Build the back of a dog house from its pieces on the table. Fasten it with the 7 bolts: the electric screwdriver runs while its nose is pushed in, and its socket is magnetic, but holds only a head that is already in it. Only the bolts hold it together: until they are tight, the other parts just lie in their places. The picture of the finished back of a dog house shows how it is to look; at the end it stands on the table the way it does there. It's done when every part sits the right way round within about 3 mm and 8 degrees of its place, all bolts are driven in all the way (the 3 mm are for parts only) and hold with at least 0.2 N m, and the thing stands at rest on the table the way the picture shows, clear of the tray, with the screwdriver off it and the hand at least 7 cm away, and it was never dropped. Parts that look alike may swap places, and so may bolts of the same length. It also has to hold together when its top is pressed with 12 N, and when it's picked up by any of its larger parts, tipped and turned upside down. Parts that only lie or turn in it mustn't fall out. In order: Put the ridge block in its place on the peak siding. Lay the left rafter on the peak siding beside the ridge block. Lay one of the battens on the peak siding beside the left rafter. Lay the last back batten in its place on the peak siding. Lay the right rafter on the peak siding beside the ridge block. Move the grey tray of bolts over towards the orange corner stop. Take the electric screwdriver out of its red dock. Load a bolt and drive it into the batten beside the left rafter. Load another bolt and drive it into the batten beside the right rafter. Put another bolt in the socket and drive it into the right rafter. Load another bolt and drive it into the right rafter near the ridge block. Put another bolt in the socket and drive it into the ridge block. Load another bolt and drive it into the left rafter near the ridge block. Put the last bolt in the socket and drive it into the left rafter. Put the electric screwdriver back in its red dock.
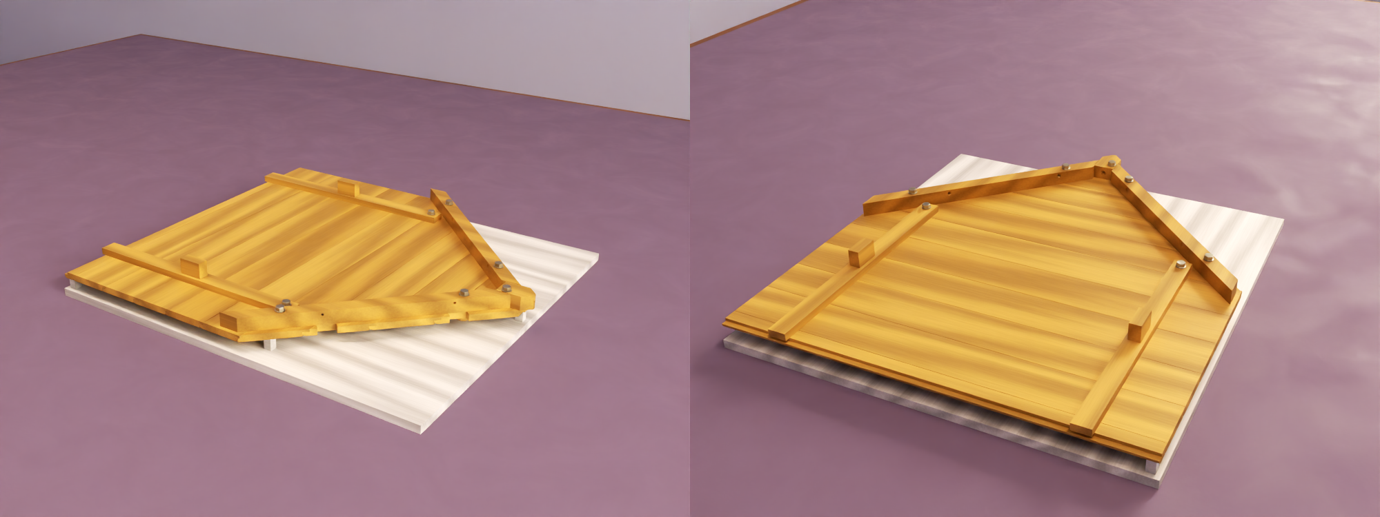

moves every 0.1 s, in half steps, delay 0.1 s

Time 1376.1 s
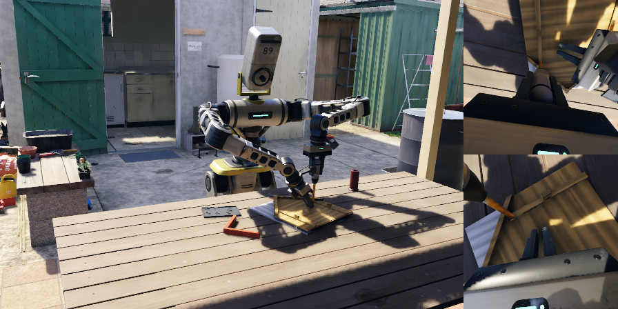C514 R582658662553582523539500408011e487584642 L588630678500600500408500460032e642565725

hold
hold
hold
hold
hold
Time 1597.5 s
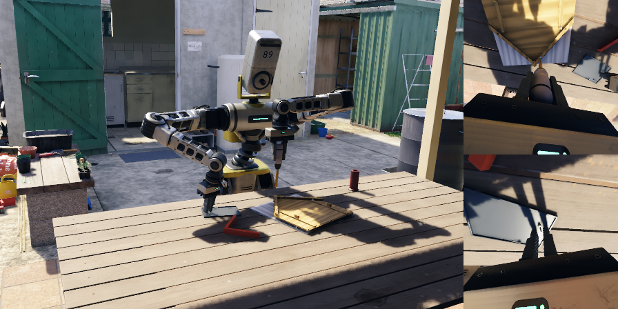C514 R478662651483597518428500431011e424579661 L548614677500600500408500460032e616555701

hold
hold
R500500500499500498496
hold
hold
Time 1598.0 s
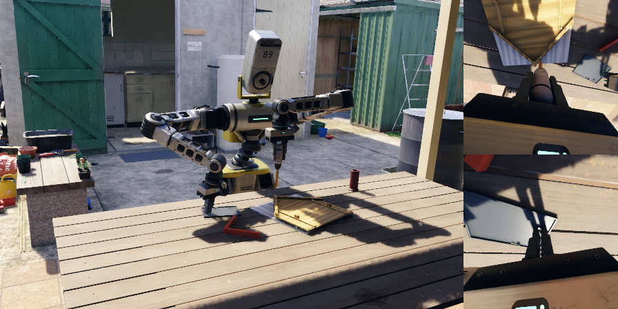C514 R477663651484597518428501431005e424579661 L548614677500600500408500460032e616555701

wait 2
R501500502
R503500500
R504502499494500495500
R503502498486500488500
R500502500481500484500
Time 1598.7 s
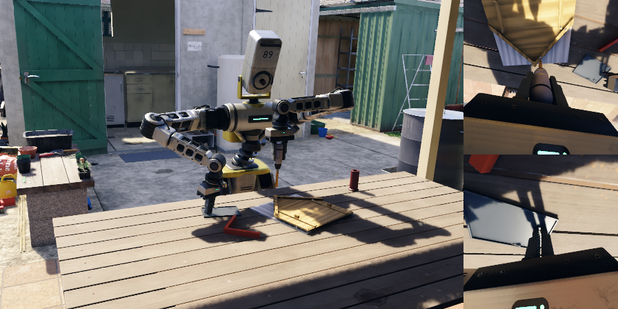C514 R478663651487598514428500431005e423579662 L548614677500600500408500460032e616555701

R501502502480500482500
R501504502484500484500
R500504500490500490500
R500502500495500493500
R500502500
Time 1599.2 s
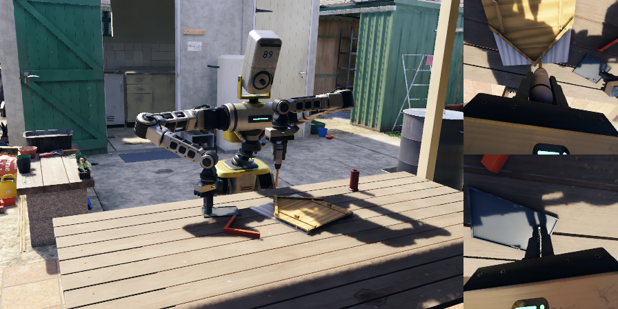C514 R478664651500600500428500431005e415581671 L548614677500600500408500460032e616555701

hold
R500502500501500502495
hold
hold
hold
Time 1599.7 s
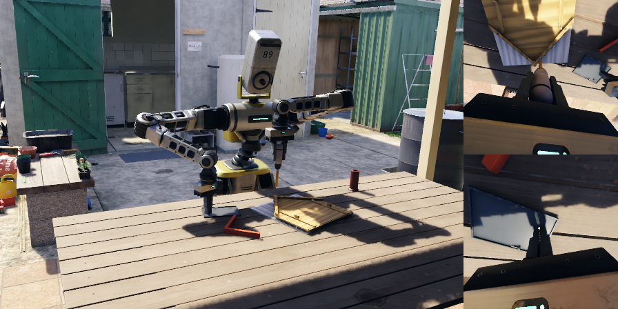C514 R478664651500600500428500431002e415581671 L548614677500600500408500460032e616555701

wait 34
L500500500498500501500
R501498502 L499502491497500507500
R503490500 L493506480493500515500
R508478497498494497500 L485512464488500528500
R511470495493486493500 L477518447483500542500
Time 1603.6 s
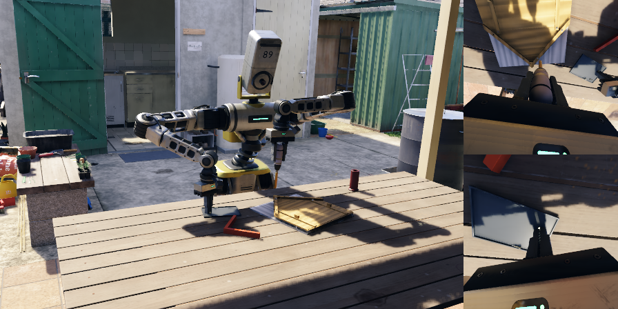C514 R479662651501600500428501430002e414581672 L547616674492600496409491460032e620559702

R523466491489472488500 L473524434479500549500
R537464486486460480500 L468528424476500556500
R547468484486452473500 L469530429478500552500
R553474482486448470500 L471530442481500543500
R559480480488446469500 L474524460486500529500
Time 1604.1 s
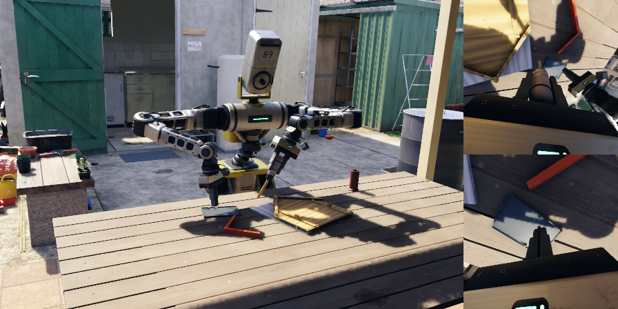C514 R487654648517598492452502412002e412581676 L540623657452585480422448466032e628577706

R559482480490444468500 L480518475492498516500
R559488483493444466500 L486510488
R556492485497446465500 L492506496498500501500
R551500489501446467500 L496504498
R546506492504448468500 L498502497
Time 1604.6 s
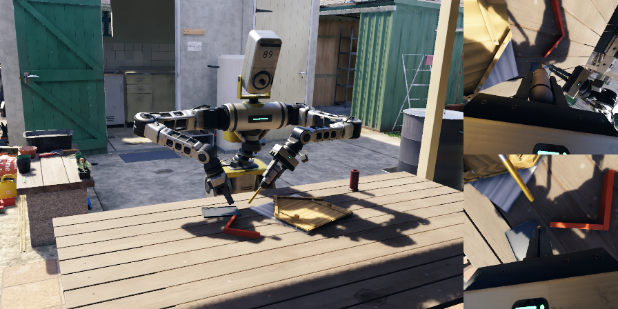C514 R503650643549587503503502400002e414581672 L535627651440576474431435470032e628585706

R538510498503456473500
R530510501503466480500
R524506503504480488500
R517504503501492494500
R508502504
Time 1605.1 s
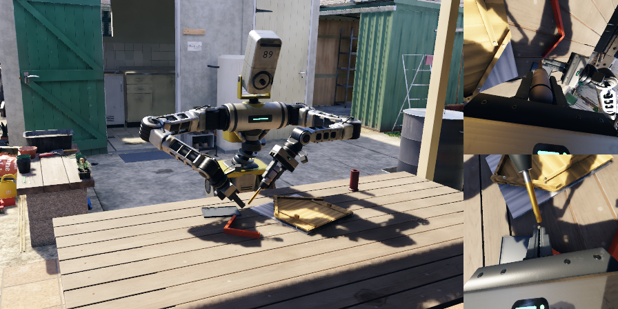C514 R513652642561575526538501408002e422583663 L535628650440576474431435470032e627586705

hold
hold
hold
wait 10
R500500500500498500500
hold
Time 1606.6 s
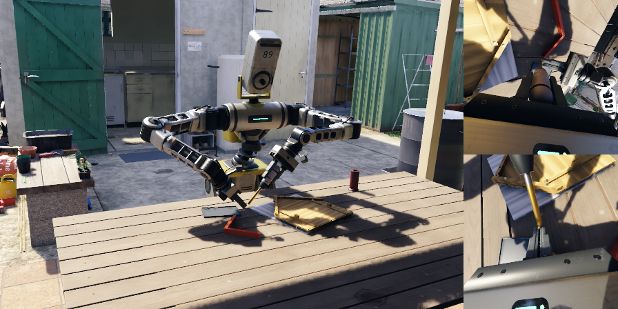C514 R514652642561574526539500408002e423583662 L535628650440576474431435470032e627586705

hold
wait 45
L500494503
L500490503
L496492501
L494498499
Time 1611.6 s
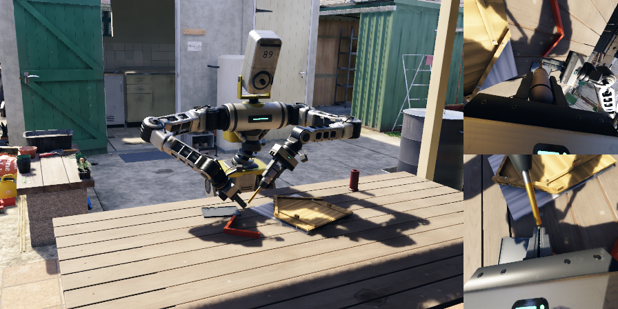C514 R514652642561574527540500408002e423583662 L535627650440576474431435470032e628585705

L496502498
hold
L500502500
L497502500
L496500498
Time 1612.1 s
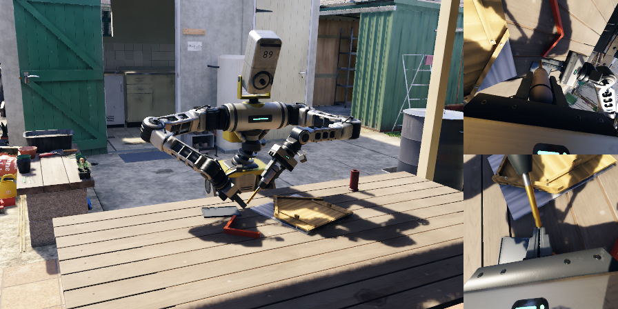C514 R513652642561575527540500408002e423583662 L534627650440576474431435470032e627585705

L496498498
L496498498
L494498499
L494498499500500503500
hold
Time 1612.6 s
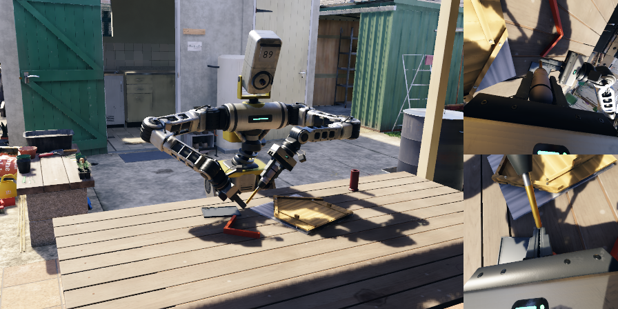C514 R513652642561575527540500408002e423583662 L533627650440576474431435470032e626585704

L498500501
L498502501
L500504503
hold
L501504502
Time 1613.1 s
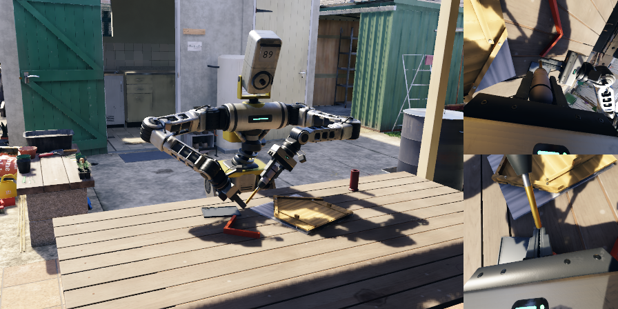C514 R513652642561575527540500408002e423583662 L533627650440575473431434470032e627586704

L500502500
L497502500
L496500498
hold
L497500500
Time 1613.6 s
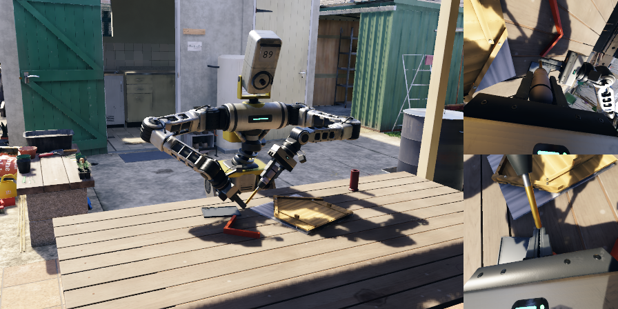C514 R513652642561575527540500408002e423583662 L533627650440575474431434470032e627586704

hold
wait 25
L496502501487516495500
L494502499461550483500
L493502500443574474500
R503496500500500497500 L493500500436582472500e495494496
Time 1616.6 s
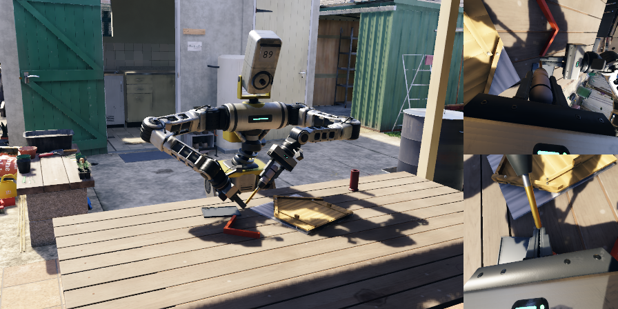C514 R513652642561575527540500408002e423583662 L533627650440575474422438501032e626586704

L494500502433584471500
L493502505433584471500
L493504505433584471500
L495502503434584473500
L498502504448568478500
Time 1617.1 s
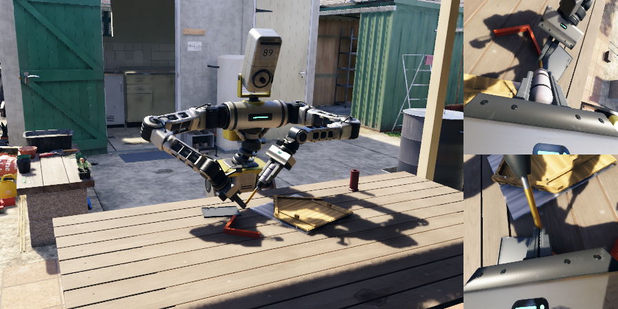C514 R513652642561574527540500408002e423582662 L532627650440575473447488584032e626585704

L497502502475534489500
hold
hold
L498502501500500500500
hold
hold
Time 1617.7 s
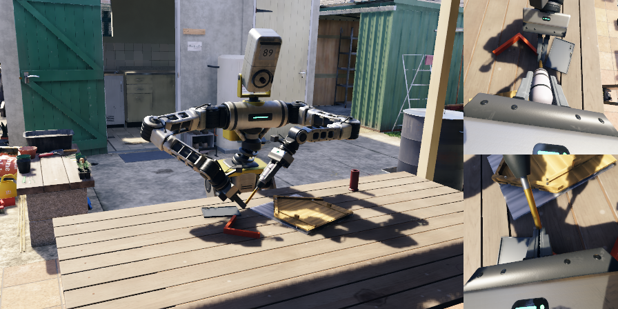C514 R513652642561575526540500408002e423582662 L532627651440575473467507594032e626585704

hold
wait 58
R503498500500500500514
R503498500500500500509
hold
hold
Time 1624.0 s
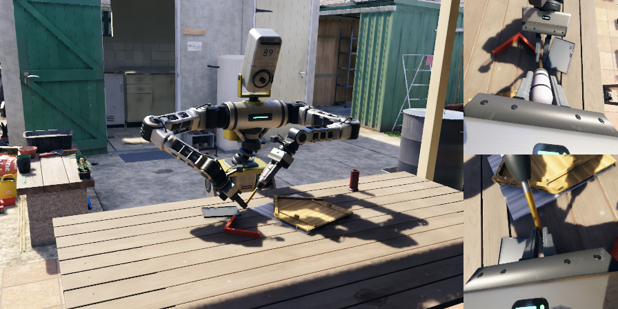C514 R514652642561575526540500408011e423582661 L532628650440575473467507594032e626585704

hold
R497498500 L501496502
R496496498 L504492502
R492492496 L508490504
R488488494 L509488506
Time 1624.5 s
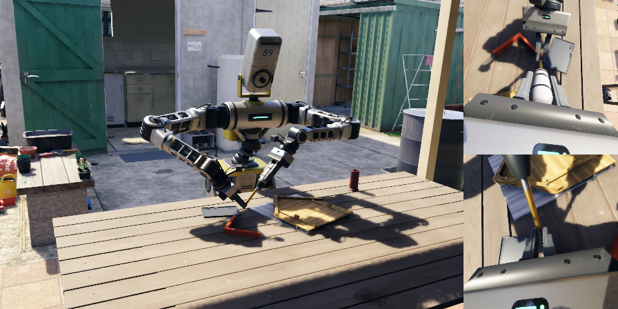C514 R513651642561575527540500408011e423582662 L532627651440575474467507594032e626585704

R488486494 L512484506502496499500
R489486495 L516484506502492496500
R490488497 L518486512504480492500
R493492497 L518488519507468490500
R500496503 L520490525511456485500
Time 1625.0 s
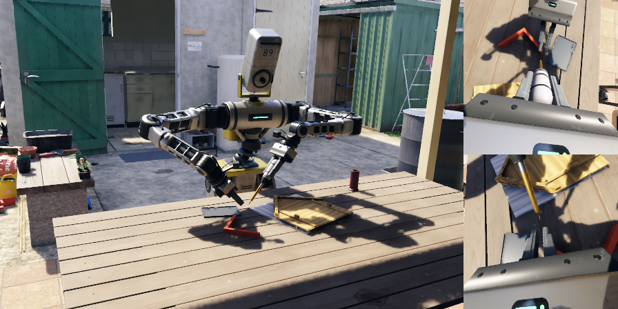C514 R510648641561575526540500408011e421581664 L536623654447579469457506590032e628581706

R507498507 L524492527514446482500
R523500515 L523492533517442483500
R542502524500500503500 L523490540520442486500
R559504534498500504500 L524490544522442487500
R568506540496500505500 L524490547525442490500
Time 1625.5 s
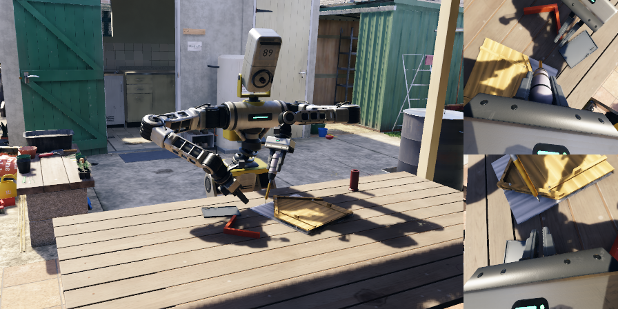C514 R517648645560575526540500408011e423581662 L542621663478590463418504558032e625570703

R573506544497500507500e552490459 L522488548524442493500e476466490
R577504546 L523490550525440494500
R578502548498500504500 L521490551525440497500
R575504550498500504500 L519490548526442501500
R574504548498502504500e583482461 L517492544525444504500
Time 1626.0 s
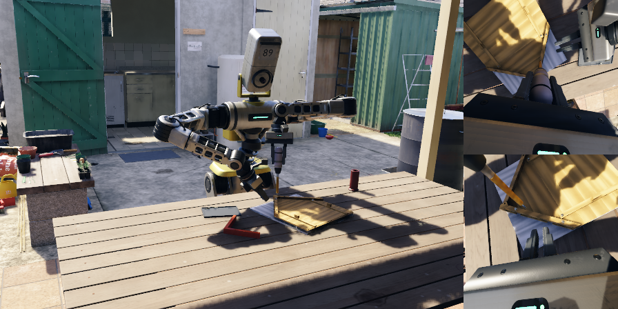C514 R538649658556579525540500408011e438579651 L549618676500598480400501505032e619562701

R571506548499502506500 L513496540523444505500
R562512539498500504500 L509502530521454505500
R550518529498500504500 L506508523515464504500
R531524520 L502514513510478503500
R516528513 L499516508504490502500
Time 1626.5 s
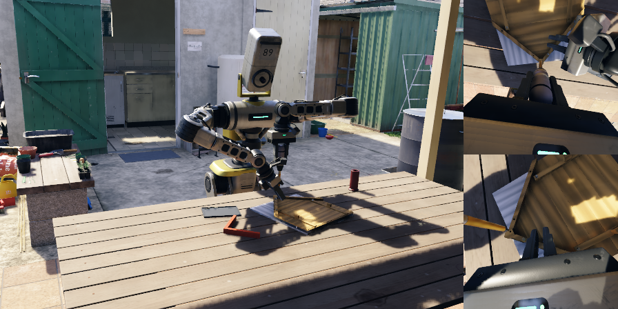C514 R555653669553582523540500408011e460577642 L551619685500600499407500463032e621562702

R506526505 L497510502
R503520500 L497506500
R502512499
R502506499 L500502500
R500504497
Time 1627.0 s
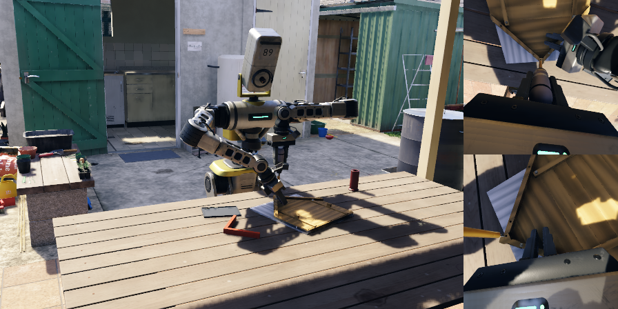C514 R556658670553581523540500408011e464581642 L551621685500600500408500460032e622564702

hold
hold
hold
hold
hold
hold
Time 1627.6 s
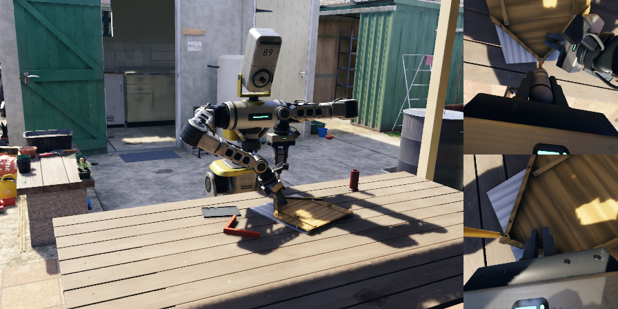C514 R556658670553581523540500408010e464581642 L551622686500600500408500461032e622564702

hold
hold
hold
hold
hold
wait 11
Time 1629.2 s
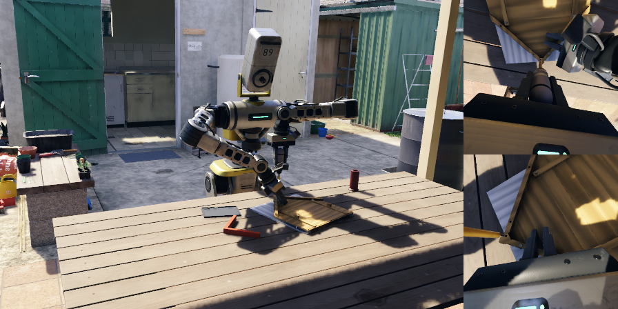C514 R556658670553581523540500408010e464581642 L551622686500600500408500461032e622564702

hold
hold
hold
hold
hold
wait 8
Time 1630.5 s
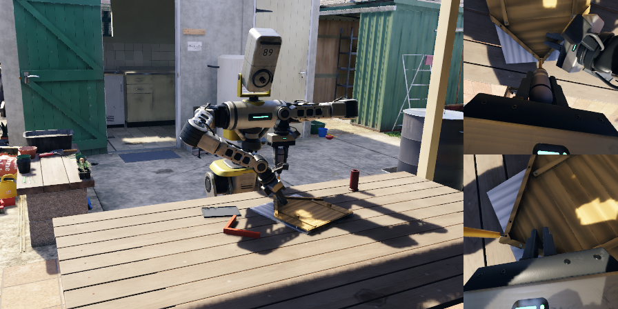C514 R556658670553581523540500408010e464581642 L551622686500600500408500461032e622564702

hold
hold
hold
hold
hold
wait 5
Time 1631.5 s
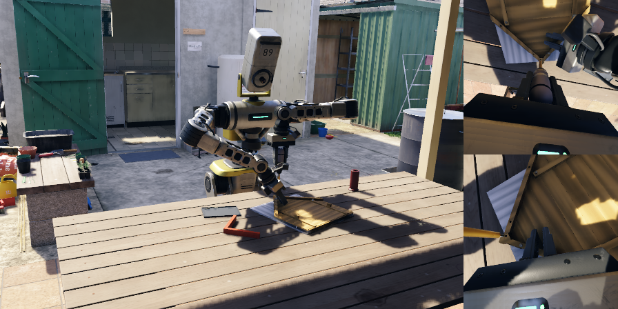C514 R556658670553581523540500408010e464581642 L551622686500600500408500461032e622564702

hold
hold
hold
hold
hold
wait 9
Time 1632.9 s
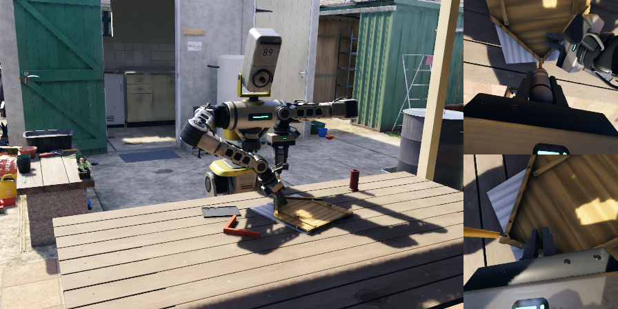C514 R556658669553581523540500408010e464581642 L551622686500600500408500461032e622564702

hold
hold
hold
hold
hold
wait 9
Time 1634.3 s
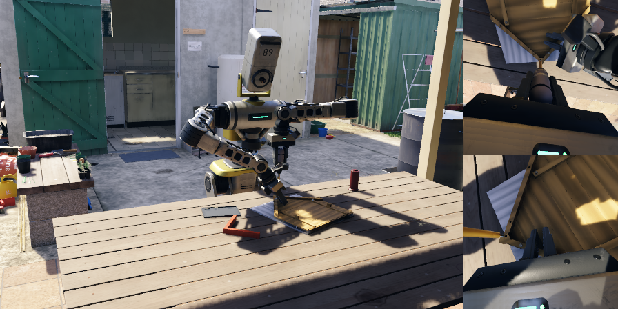C514 R556658669553581523540500408010e464581642 L551622686500600500408500461032e622564702

L500502500
L503504500
L501504502
L500504500
hold
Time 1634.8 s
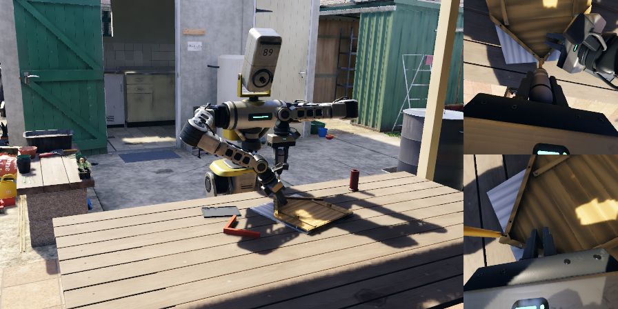C514 R556658669553581523540500408010e464581642 L551623686500600500408500461032e622565702

L499502498
L499502498
L499502498
L500504500
L500504500
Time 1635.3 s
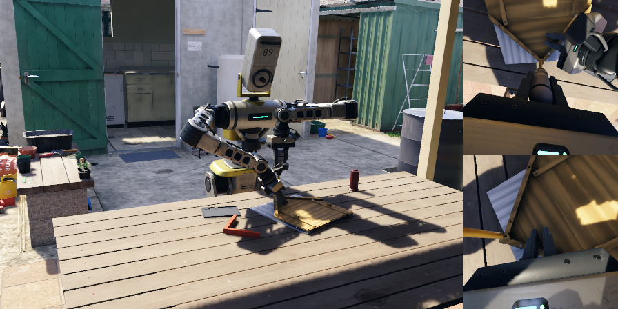C514 R556658669553581523540500408010e464581642 L551624685500600500408500461032e621565701

hold
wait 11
L500500500
L502504499
L502508499
L502510499
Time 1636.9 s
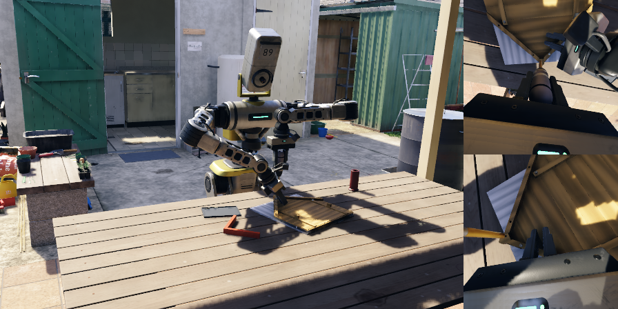C514 R556658669553581523540500408010e464581642 L551625685500600500408500461032e622566701

L500510500
L500510500
L502512499
L503510500
hold
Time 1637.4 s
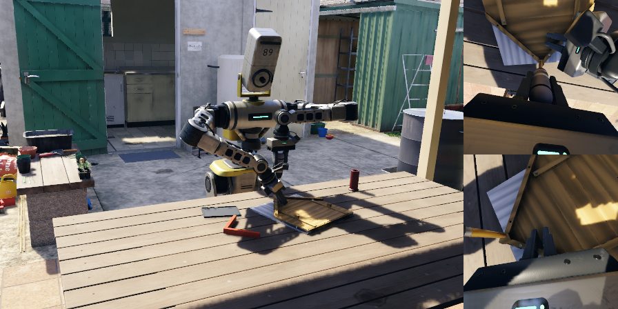C514 R556658669553581523540500408010e464581642 L551627685500600500408499461032e622567701

L500508500
L500508500
L501508502
hold
hold
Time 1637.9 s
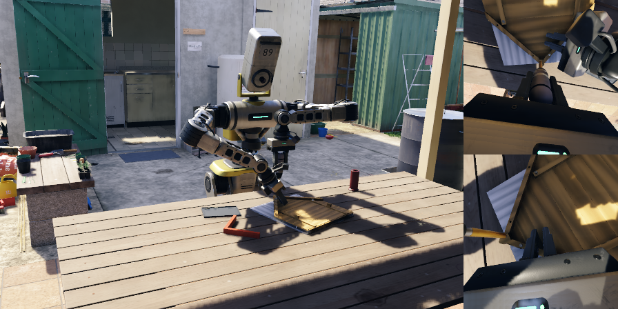C514 R556658669553581523540500408010e464581642 L551627686500600499408499461032e622567701

L503506500
hold
L502508499
L499508498
hold
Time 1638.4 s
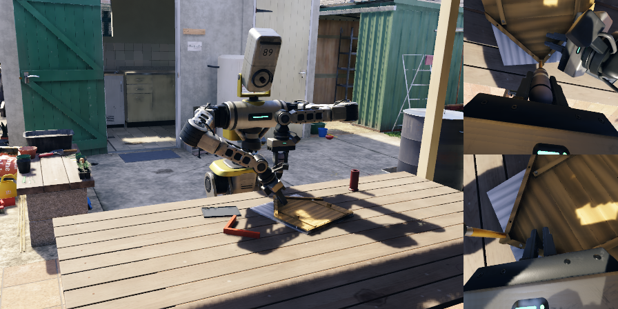C514 R556658669553581523540500408010e464581642 L551627685499600499408499461032e622567701

L500508500
hold
hold
L501508502
hold
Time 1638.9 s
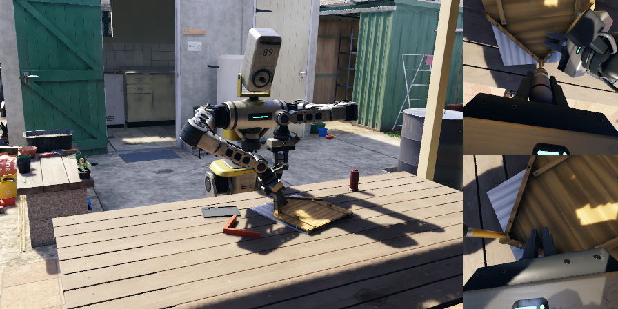C514 R556658669553581523540500408010e464581642 L551627685500600499408500460032e622567701

hold
hold
hold
hold
L500508500
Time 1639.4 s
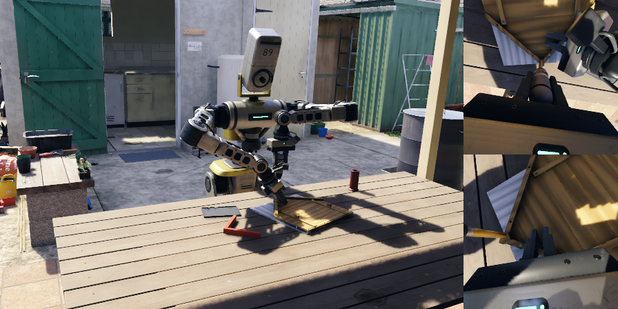C514 R556658669553581523540500408010e464581642 L551627686500600499408499460032e622567701

hold
L498508501
hold
L501508502
hold
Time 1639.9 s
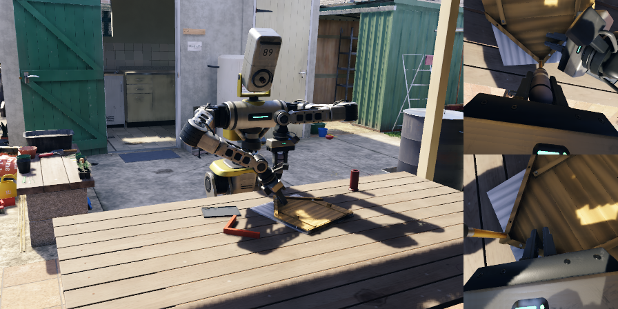C514 R556658669553581523540500408010e464581642 L551627686500600499408500461032e621567701

hold
hold
L500508500
hold
L502508499
